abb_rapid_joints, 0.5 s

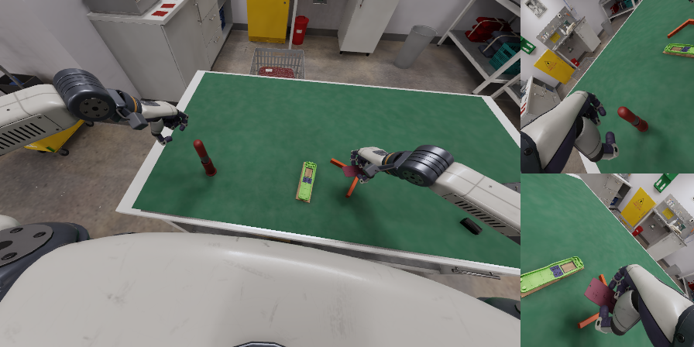R joints 34 72 -53 125 45 -54 40, 470 -270 138, 0 1 -100, 96 29 0, 21, tips 17 22 107, 17 71 107, 6 44 71, -10 41 63, -22 39 57. L joints 51 89 -54 129 77 -52 19, 441 319 251, 0 -1 -100, -91 42 0, 20, tips 17 -22 107, 17 -71 108, 6 -43 74, -10 -40 66, -21 -39 60. Torso joints 721. Base. Head 9 60. Camera 116 10 656, 49 8 -87, 15 -99 0
T_ROB_R: MoveAbsJ [34.5,71.6,-52.9,124.6,45.3,-54.4,40.2], vmax, fine, tool0;
T_ROB_R: g_MoveTo 20.5;
T_ROB_R: Set_thumb [17.1,22.1,106.8];
T_ROB_R: Set_index [16.7,71.2,107.5];
T_ROB_R: Set_middle [6.4,44.0,70.8];
T_ROB_R: Set_ring [-9.9,41.1,62.7];
T_ROB_R: Set_little [-21.5,39.3,57.0];
T_ROB_L: MoveAbsJ [50.7,89.2,-53.7,128.7,77.0,-52.2,18.6], vmax, fine, tool0;
T_ROB_L: g_MoveTo 19.9;
T_ROB_L: Set_thumb [16.8,-22.4,106.5];
T_ROB_L: Set_index [16.7,-71.3,107.5];
T_ROB_L: Set_middle [6.2,-43.3,74.0];
T_ROB_L: Set_ring [-10.2,-40.2,65.8];
T_ROB_L: Set_little [-21.5,-39.1,59.6];
Set_torso [721.1];
Set_base [0.0,0.0,0.0];
Set_head [8.6,60.0];

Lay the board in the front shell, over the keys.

T_ROB_R: MoveAbsJ [37.1,67.0,-56.8,118.9,54.0,-48.4,20.6], vmax, fine, tool0;
T_ROB_R: g_MoveTo 19.0;
T_ROB_R: Set_thumb [17.5,23.3,106.6];
T_ROB_R: Set_index [16.8,70.4,107.2];
T_ROB_R: Set_middle [6.4,44.0,71.7];
T_ROB_R: Set_ring [-9.8,40.2,64.4];
T_ROB_R: Set_little [-21.5,39.3,58.2];
T_ROB_L: MoveAbsJ [50.1,89.2,-54.2,128.7,76.1,-51.3,18.7], vmax, fine, tool0;
T_ROB_L: g_MoveTo 20.3;
T_ROB_L: Set_thumb [16.1,-22.0,106.6];
T_ROB_L: Set_index [16.5,-71.3,107.4];
T_ROB_L: Set_middle [6.2,-43.3,74.1];
T_ROB_L: Set_ring [-10.2,-40.3,65.9];
T_ROB_L: Set_little [-21.5,-39.4,59.1];
Set_torso [726.8];
Set_head [8.5,60.0];
